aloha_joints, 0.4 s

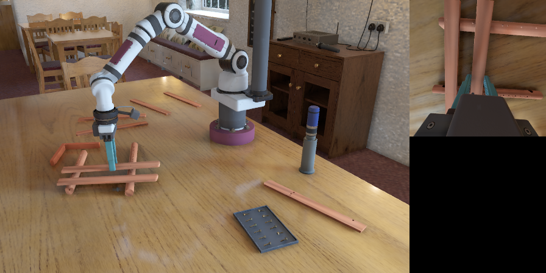R joints -9 51 82 -14 55 16, 471 74 43, 0 1 -100, -37 -93 0, 29. Camera 664 1038 550, -43 -81 -41, -88 47 -1
[-0.152, 0.892, 1.430, -0.244, 0.961, 0.275, 0.36]

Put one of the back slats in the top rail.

[-0.152, 0.899, 1.432, -0.240, 0.950, 0.278, 0.00]
